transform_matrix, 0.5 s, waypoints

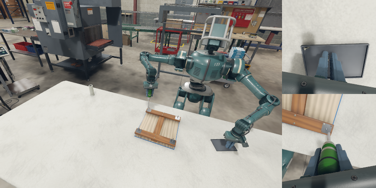R 349 -390 946, 1 0 -100, 49 -87 1, 31. L 499 244 785, 0 -1 -100, 13 -99 1, 7. Base. Camera 1263 -159 1595, -78 -26 -56, -34 94 4
right matrix: 0.870 0.492 0.014 0.349 0.492 -0.870 -0.004 -0.390 0.010 0.010 -1.000 0.946; gripper: 0.031
left matrix: 0.991 0.132 0.004 0.499 0.132 -0.991 -0.007 0.244 0.003 0.008 -1.000 0.785; gripper: 0.007
base: 0.000 0.000 0.000

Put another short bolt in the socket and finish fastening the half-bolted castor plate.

right matrix: 0.871 0.491 0.010 0.349 0.491 -0.871 0.000 -0.390 0.009 0.005 -1.000 0.944; gripper: 0.000
left matrix: 0.991 0.131 0.004 0.498 0.131 -0.991 -0.007 0.244 0.004 0.007 -1.000 0.774; gripper: 0.009
